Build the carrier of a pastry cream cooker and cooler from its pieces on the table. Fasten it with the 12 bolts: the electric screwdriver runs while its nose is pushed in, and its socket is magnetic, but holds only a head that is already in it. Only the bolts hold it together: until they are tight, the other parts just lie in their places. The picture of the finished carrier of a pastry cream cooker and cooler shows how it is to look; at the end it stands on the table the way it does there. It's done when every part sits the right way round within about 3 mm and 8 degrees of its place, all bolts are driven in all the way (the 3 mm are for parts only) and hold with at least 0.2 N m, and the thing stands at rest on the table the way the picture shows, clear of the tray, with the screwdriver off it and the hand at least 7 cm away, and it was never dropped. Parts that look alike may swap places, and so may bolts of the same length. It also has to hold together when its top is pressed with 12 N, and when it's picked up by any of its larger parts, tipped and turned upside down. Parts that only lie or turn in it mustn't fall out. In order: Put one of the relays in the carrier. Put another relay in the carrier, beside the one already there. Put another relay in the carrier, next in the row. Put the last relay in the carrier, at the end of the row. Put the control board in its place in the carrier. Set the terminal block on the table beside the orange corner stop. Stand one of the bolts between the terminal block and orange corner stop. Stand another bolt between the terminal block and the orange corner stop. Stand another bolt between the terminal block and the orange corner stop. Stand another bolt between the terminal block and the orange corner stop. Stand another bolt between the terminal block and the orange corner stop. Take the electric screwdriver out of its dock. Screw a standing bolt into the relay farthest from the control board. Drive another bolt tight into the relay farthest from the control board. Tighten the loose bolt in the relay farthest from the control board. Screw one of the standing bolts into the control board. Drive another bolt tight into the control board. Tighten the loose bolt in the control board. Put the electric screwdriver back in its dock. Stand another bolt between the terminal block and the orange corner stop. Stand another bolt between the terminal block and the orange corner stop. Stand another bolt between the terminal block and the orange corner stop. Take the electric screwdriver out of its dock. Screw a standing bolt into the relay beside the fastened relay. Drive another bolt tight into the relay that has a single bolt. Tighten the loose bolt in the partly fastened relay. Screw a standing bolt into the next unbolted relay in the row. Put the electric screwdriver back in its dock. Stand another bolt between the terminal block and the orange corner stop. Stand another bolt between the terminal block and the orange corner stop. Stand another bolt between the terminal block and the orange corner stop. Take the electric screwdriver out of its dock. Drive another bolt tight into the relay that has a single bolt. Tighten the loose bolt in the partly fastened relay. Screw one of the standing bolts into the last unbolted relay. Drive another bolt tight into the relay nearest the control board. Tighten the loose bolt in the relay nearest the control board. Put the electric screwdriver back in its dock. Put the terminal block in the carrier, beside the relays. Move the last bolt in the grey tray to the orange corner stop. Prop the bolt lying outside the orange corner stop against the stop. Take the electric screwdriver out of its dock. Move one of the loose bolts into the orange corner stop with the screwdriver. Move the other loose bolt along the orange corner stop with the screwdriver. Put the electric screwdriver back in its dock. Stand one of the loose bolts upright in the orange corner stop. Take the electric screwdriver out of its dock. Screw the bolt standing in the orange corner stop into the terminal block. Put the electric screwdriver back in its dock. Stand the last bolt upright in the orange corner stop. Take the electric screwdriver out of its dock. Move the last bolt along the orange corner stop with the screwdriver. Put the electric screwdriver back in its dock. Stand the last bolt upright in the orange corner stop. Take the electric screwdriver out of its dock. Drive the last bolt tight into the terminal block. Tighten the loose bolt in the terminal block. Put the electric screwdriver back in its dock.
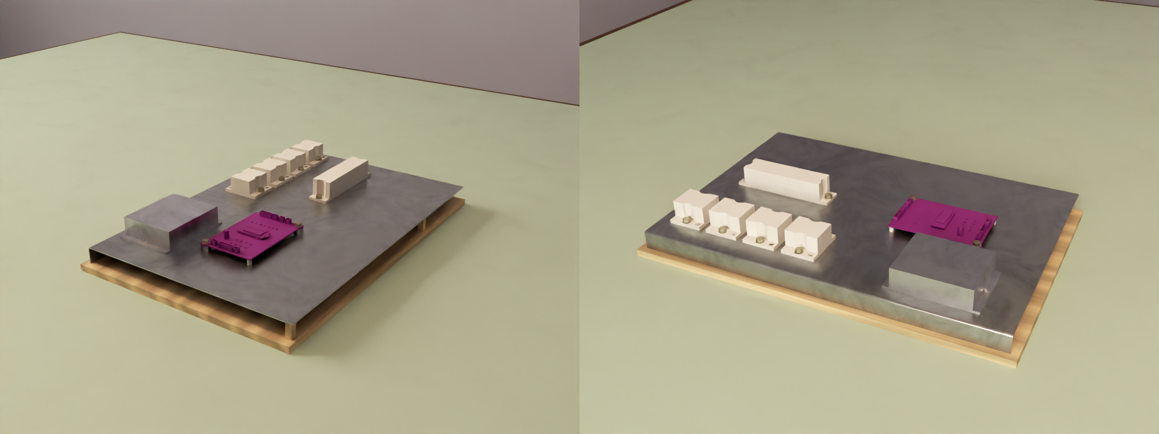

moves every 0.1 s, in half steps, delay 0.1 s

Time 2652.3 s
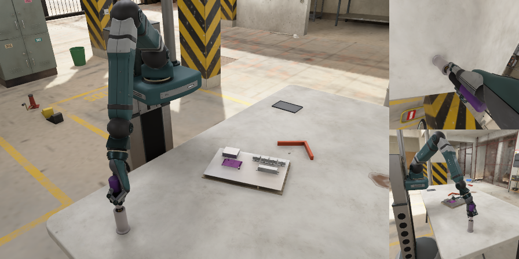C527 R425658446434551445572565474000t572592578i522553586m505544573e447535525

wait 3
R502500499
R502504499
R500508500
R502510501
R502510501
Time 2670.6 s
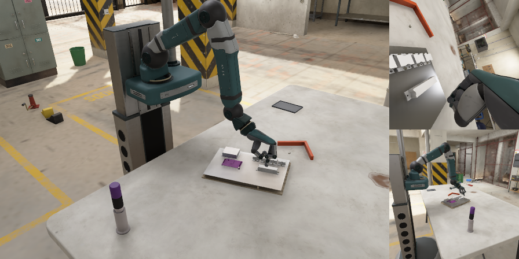C527 R565673514504591458598488482000t521544580i518548624m506544575e516542550

R566520577516498484500
R565520578517498485500
R564520581519498484500
R561520583520498486500
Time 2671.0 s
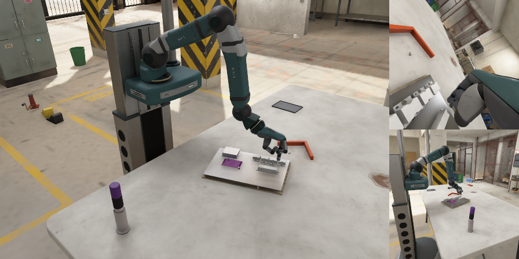C527 R580677530514594469596479481000t521544580i518548624m506544575e525547558

R558518582520498486500
R553518582520498486500
R549518578519498489500
R542516571517500490500
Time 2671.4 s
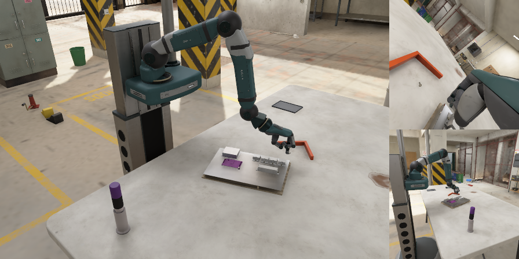C527 R594682550525596485593472478000t521544580i518548624m506544575e533555568

R529518553512500493500
R517520532507500496500
R507512517503500498500
R501504506
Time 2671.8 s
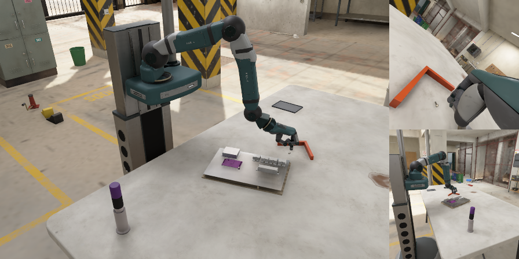C527 R600686559529595493592470475000t521544580i518548624m506544575e536559572

hold
hold
hold
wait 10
R500504500
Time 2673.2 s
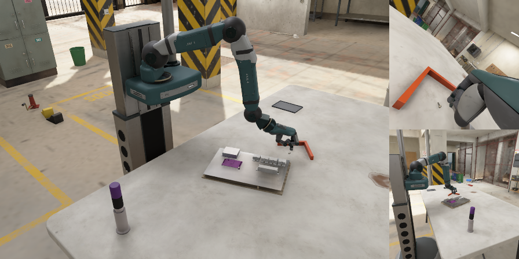C527 R600686560529595493592470476000t521544580i518548624m506544575e536560572

R500514500
R501522497
R501520497
R500516500
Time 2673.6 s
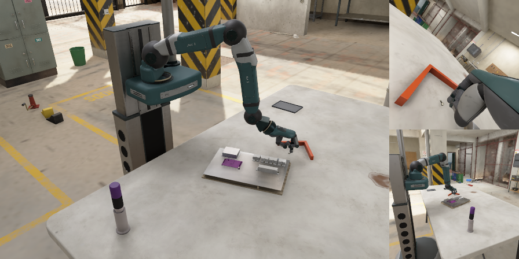C527 R600690559529595493592470475000t521544580i518548624m506544575e536562572

R498512501
R498508504
R496504505
R496500505
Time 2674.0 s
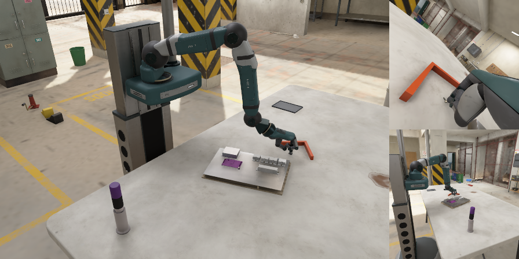C527 R599692560529595493592470476000t521544580i518548624m506544575e537565572

R495498503500500500500
R495500503
R495500503
R494500506500498500500
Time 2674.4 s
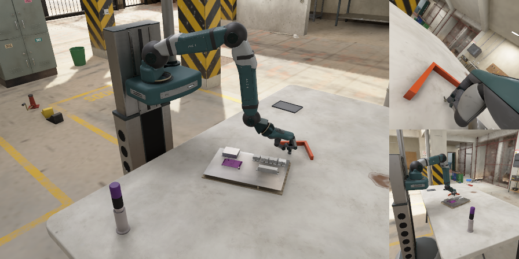C527 R599692561529595493592470476000t521544580i518548624m506544575e537564572

R495500508
R497500507
R498500504
R498498504
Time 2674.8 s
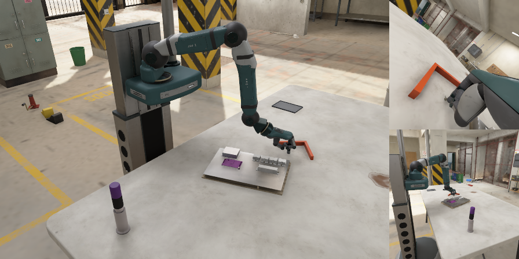C527 R598692562530595493592470476000t521544580i518548624m506544575e537564573

R497498507500498500500
R498500508
R500500507
R499500505500498500500
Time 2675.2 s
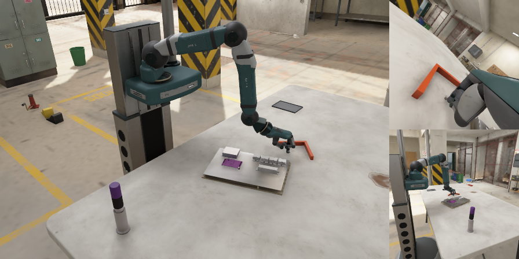C527 R597692563530595493593470477000t521544580i518548624m506544575e537564574

R499500505
R501500506
R501500506500498500500
R501500506
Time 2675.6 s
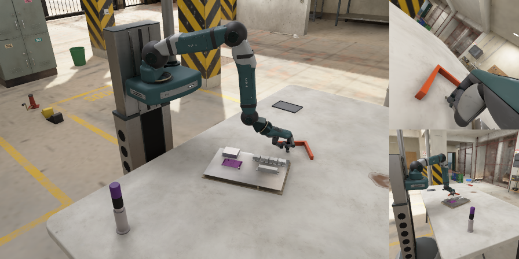C527 R597692565530595494593470478000t521544580i518548624m506544575e538564574

R501500506
R503500505
R503500505500498500500
R503500505
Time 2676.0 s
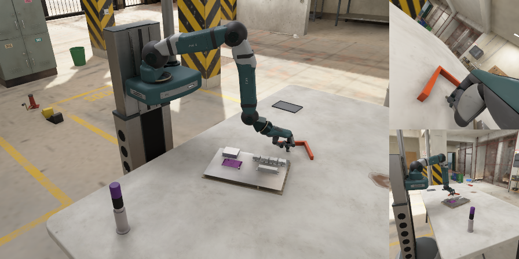C527 R598692566530595494593470479000t521544580i518548624m506544575e538564575

R503500505
R505500504
R505500504
R505500504500498500500
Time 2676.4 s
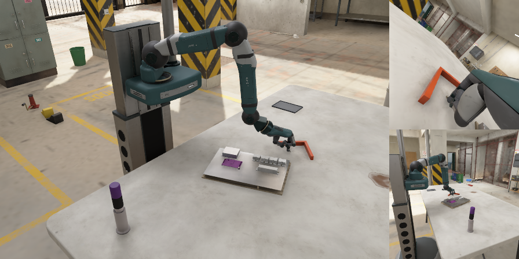C527 R599692567530595494593470480000t521544580i518548624m506544575e538564576

R505500504
R505500504
R505500504
R507498503
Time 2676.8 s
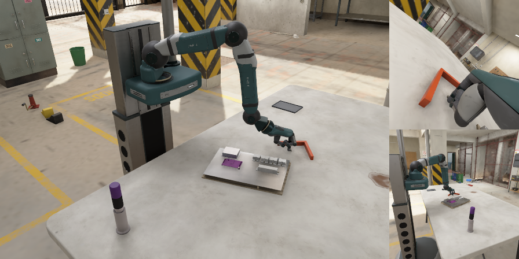C527 R600692568530595494593470481000t521544580i518548624m506544575e538564576

R507498500
R506498499
R504500500
R504496500
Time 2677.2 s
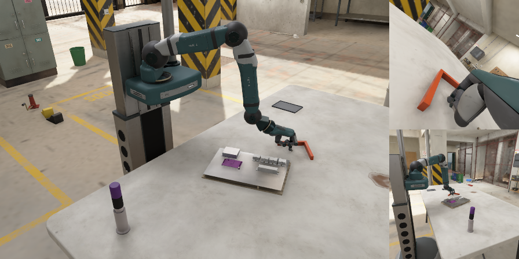C527 R601692568530595495593470481000t521544580i518548624m506544575e538565576

R503488501
R500480500
R500472500
R500472500
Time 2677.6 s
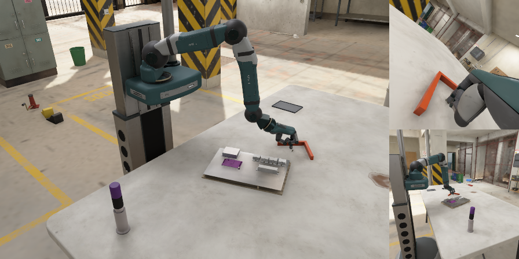C527 R602688568530595495593470481000t521544580i518548624m506544575e537561577

R500484500
hold
hold
hold
hold
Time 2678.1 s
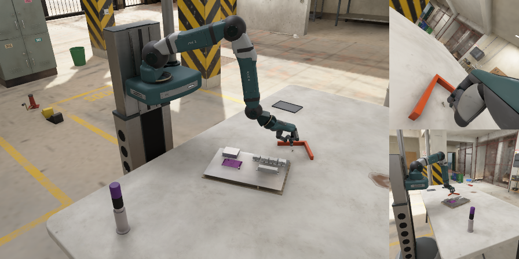C527 R602686568530595495593470481000t521544580i518548624m506544575e537559577

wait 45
R500498500
R500484500
R500468500
R500456500
R500454500
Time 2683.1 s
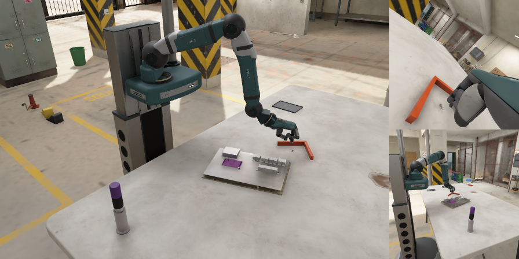C527 R602681568530595495593470481000t521544580i518548624m506544575e535554577

R500462500
R501472502
R500484500
hold
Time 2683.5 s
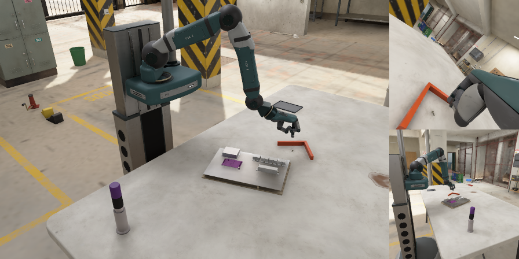C527 R602674568530595495593470481000t521544580i518548624m506544575e532549578

hold
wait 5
Rt500500505i499506502
Rt499496522i498519504
Rt496476540i497540503
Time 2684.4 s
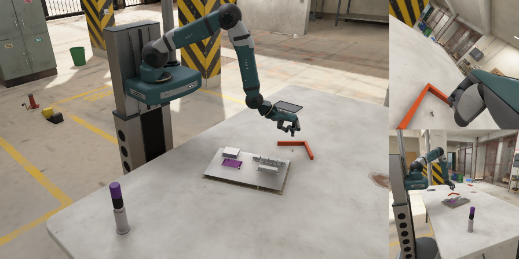C527 R602674568530595495593470481000t521544583i517550625m506544575e532548578

Rt495453539i498549499
Rt496451523
Rt498464505
Ri500511497
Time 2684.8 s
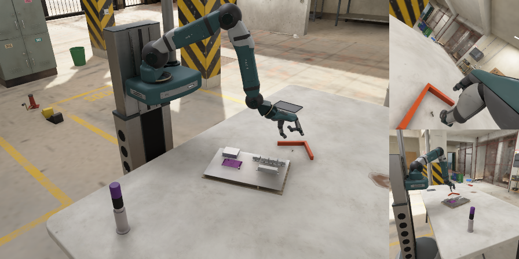C527 R602674568530595495593470481049t516506626i515595627m506544575e532548578

Rt499492498
hold
hold
hold
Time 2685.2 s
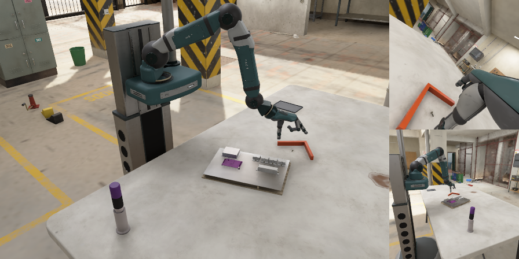C527 R602674568530595495593470481071t515488623i515605624m506544575e532548578

Rt500512501i500494501
Rt500516500i500488501
Rt500515498i500487501
Rt500511493i500491499
Rt501512485i501491490
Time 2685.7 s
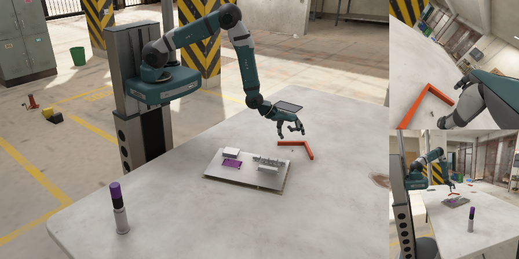C527 R602674568530595495593470481049t515504623i515592626m506544575e532548578

Rt501511485i501488483
Rt501512489i501489484
Rt501512495i501491490
Rt501511498i501490497
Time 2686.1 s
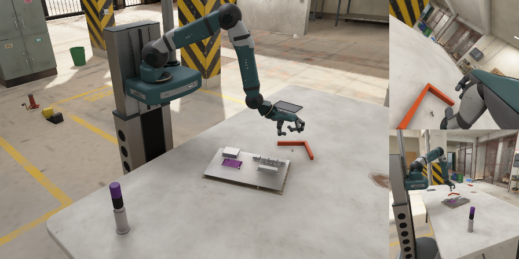C527 R602674568530595495593470481025t517520607i516577608m506544575e532548578

Rt501512499i501489499
Rt501507500i502488500
Ri501489500
Rt500503500i500495500
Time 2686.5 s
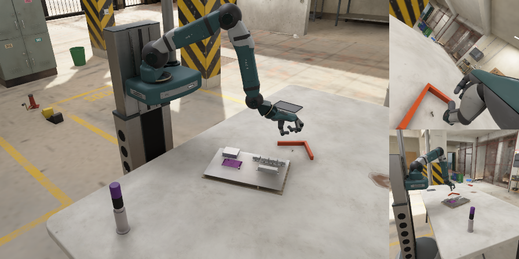C527 R602674568530595495593470481008t518531607i518563608m506543574e532548578

Rt500504500i500496500
Rt500496499i501497499m500500499
Rt500502497i502490496m500500497
Rt501510494i503485492
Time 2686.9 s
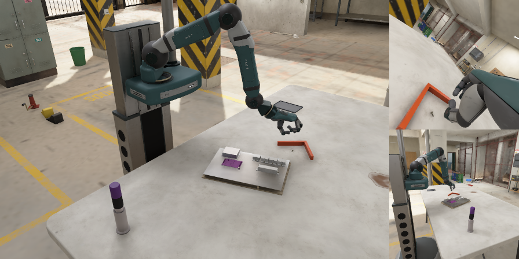C527 R602674568530595495593470481005t518531606i519558607m506543573e532548578

Rt502516493i503485491m500500497
Ri502492495m500500497
Rt499497504i498509505m500500502
Rm500500502
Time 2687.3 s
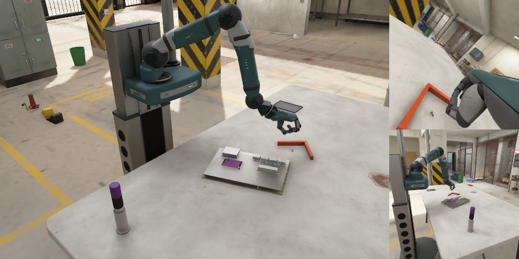C527 R602674568530595495593470481000t518539603i520551604m506543570e532548578

hold
Rt500497501m500500502
hold
hold
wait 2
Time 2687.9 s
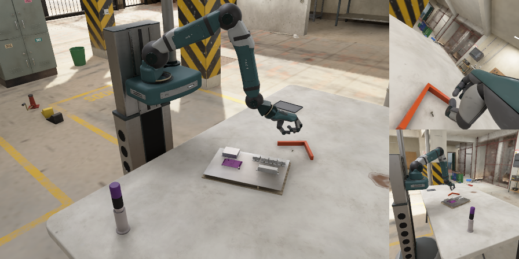C527 R602674568530595495593470481001t518535606i518559608m506543574e532548578

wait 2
R499506498504504502500
R497518495516512507500
R495532491526520512500
R496542489534528515500
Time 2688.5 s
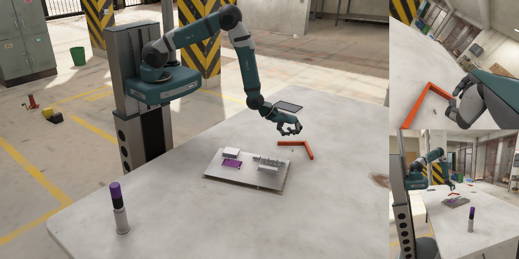C527 R601676567526596500593475473001t518535606i518559608m506543574e532549577

R495546487537534515500
R495542487534534515500
R496536489526528512500
R498530492517518509500
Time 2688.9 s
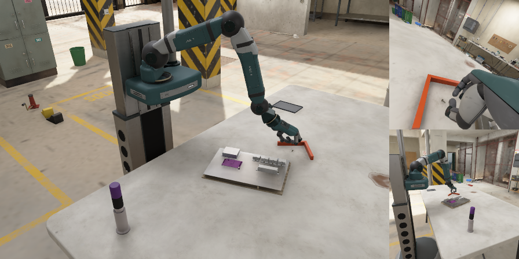C527 R600686566518596520585495447001t518535606i518559608m506543574e534554575

R497522495510510506500
R498510497
hold
hold
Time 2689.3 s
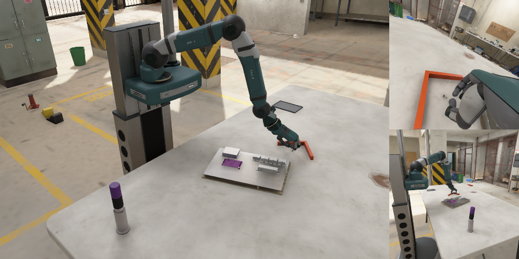C527 R600690565516595525581502442001t518535606i518559608m506543574e535558573

hold
hold
R500500500500500500500
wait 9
R503500501
R512504505498496501500
R518508508498494501500
R518514508498496501500
R513518506498496501500
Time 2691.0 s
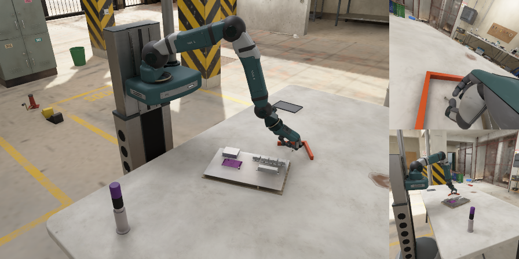C527 R602691566515596524583501444001t518535606i518559608m506543574e536560574

R507518503
R503516501
R500518500
R502516499
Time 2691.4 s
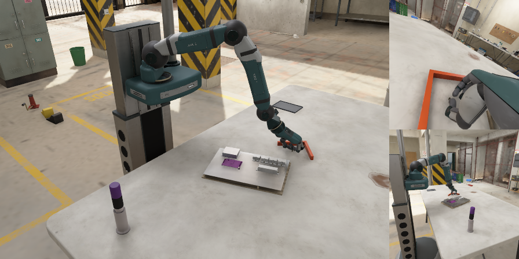C527 R604695567514596524584502445001t518535606i518559608m506543574e538564575

hold
hold
Ri500501500
hold
hold
R500502500
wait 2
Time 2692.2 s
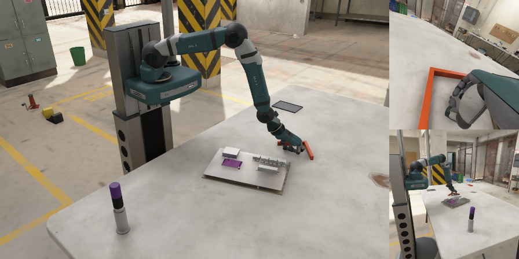C527 R604697567514596524583501445001t518535606i518559608m506543574e538565574

hold
hold
hold
Ri499501501
Rt499500501
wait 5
Rt500502501i500499501
Rt500504500i501495500
hold
R498502501i501494500
Rt500502500i500495500
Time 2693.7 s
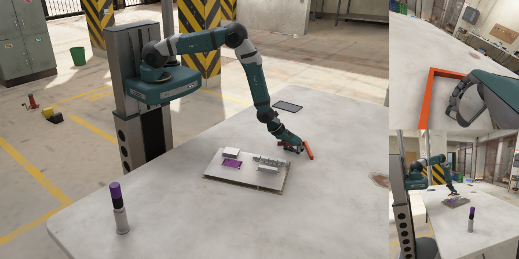C527 R604697567514596524583501445000t518538606i519555608m506543574e538565574

R500500500
R500498500t500500499i500498499
R500494500t500501498i501497498m500500498
R500490500m500500497
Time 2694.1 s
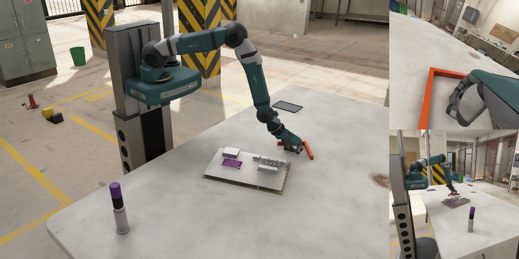C527 R604696567514596524583501445000t518539606i519552608m506543574e538565574

R500484500t500502499m500500497
R500478500i500498499m500500497
R501476502
R501480502m500501498
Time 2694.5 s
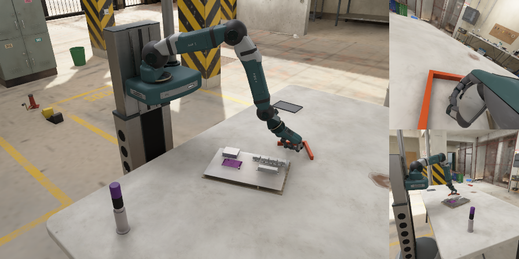C527 R604692567514596524583501445000t518538606i519551608m506543570e537561575

R502486499
hold
Rm500500499
hold
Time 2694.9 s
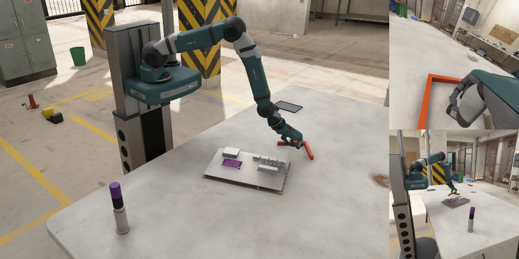C527 R604690567514596524583501445000t517538606i519551608m506544568e536559575

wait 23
Rt501502499
hold
hold
hold
hold
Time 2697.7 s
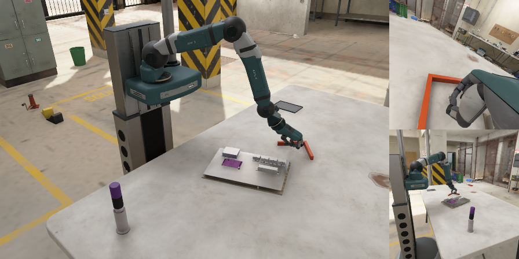C527 R604690567514596524583501445000t518538606i519551608m506544568e536559575

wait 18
R504498502497498499500
R517494513492486498500
R534492526483474499500
R551488535476464498500
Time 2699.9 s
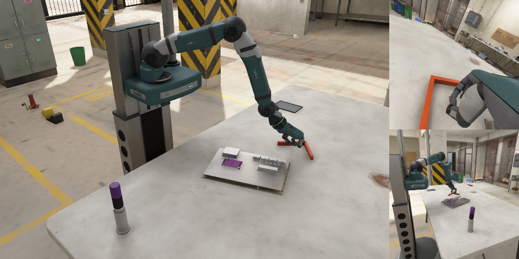C527 R608689569513597519589497454000t518538606i519551608m506544568e537560577

R559488541472460496500
R553492538475464494500
R540500532481472495500
R523512519489484497500
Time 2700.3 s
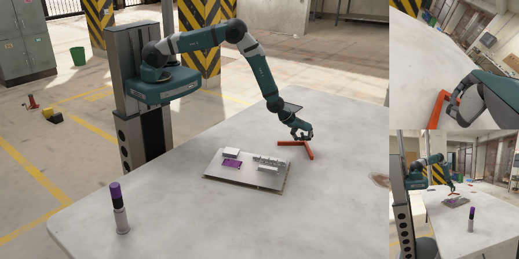C527 R618688576512599505597489478000t518538606i519551608m506544568e538563581

R509518507
R501512502
hold
hold
